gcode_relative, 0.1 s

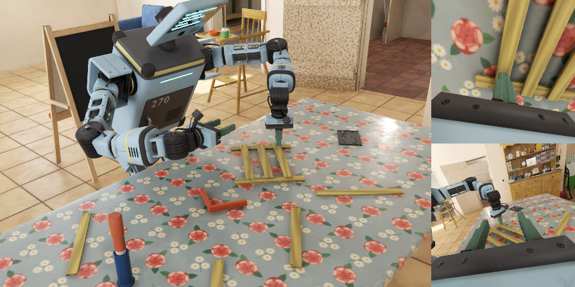R 591 -151 267, 0 100 0, 100 0 0, 58. L 522 235 43, 0 0 -100, -71 -71 0, 0. Base. Camera 1505 -1066 810, -65 62 -43, 70 71 -4

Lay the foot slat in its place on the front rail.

T2 G91 G1 X0.0 Y-0.3 Z-3.4
